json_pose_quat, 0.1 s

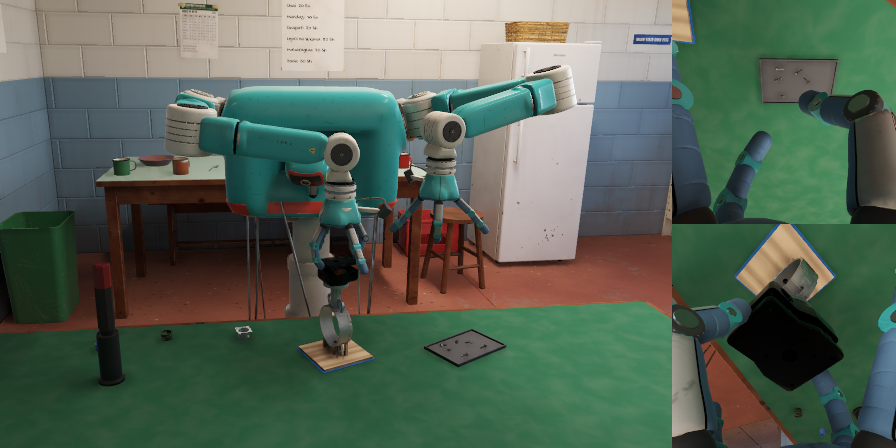R 407 39 202, 1 -1 -100, 43 -90 1, 65, tips 0 -38 123, 91 0 113, 0 40 123, -86 0 116. L 355 245 239, 0 0 -100, -98 22 1, 32, tips 0 23 123, 90 0 114, 0 -22 123, -96 0 108. Base. Camera 1522 -62 587, -96 8 -27, 8 100 1
{"right": {"position": [0.407, 0.039, 0.202], "rotation": [0.004, 0.975, 0.220, 0.005], "gripper": 0.065, "thumb": [0.000, -0.038, 0.123], "index": [0.091, 0.000, 0.113], "middle": [0.000, 0.040, 0.123], "ring": [-0.086, 0.000, 0.116]}, "left": {"position": [0.355, 0.245, 0.239], "rotation": [0.000, 0.626, -0.780, -0.003], "gripper": 0.032, "thumb": [0.000, 0.023, 0.123], "index": [0.090, 0.000, 0.114], "middle": [0.000, -0.022, 0.123], "ring": [-0.096, 0.000, 0.108]}, "base": [0.000, 0.000, 0.000]}

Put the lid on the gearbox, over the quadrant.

{"right": {"position": [0.407, 0.039, 0.197], "gripper": 0.050, "thumb": [0.000, -0.034, 0.123], "middle": [0.000, 0.034, 0.123]}, "left": {"gripper": 0.031, "index": [0.094, 0.000, 0.110]}}
